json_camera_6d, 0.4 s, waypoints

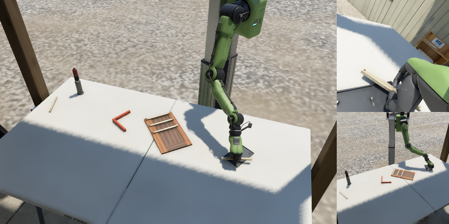R 361 257 1509, 0 82 58, -6 57 -82, 1, tips 18 34 106, 19 56 108, 6 44 64, -10 42 57. Base. Camera 1197, -1 -76 -65
{"arm": {"position": [0.361, 0.257, 1.509], "rotation": [0.998, 0.038, -0.046, -0.060, 0.574, -0.817], "gripper": 0.001, "thumb": [0.018, 0.034, 0.106], "index": [0.019, 0.056, 0.108], "middle": [0.006, 0.044, 0.064], "ring": [-0.010, 0.042, 0.057]}, "base": [0.000, 0.000, 0.000]}

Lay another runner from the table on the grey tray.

{"arm": {"position": [0.362, 0.262, 1.514], "rotation": [0.997, 0.055, -0.050, -0.073, 0.591, -0.803], "gripper": 0.000, "thumb": [0.018, 0.037, 0.105], "index": [0.019, 0.052, 0.105], "middle": [0.006, 0.044, 0.064], "ring": [-0.010, 0.042, 0.057]}, "base": [0.000, 0.000, 0.000]}
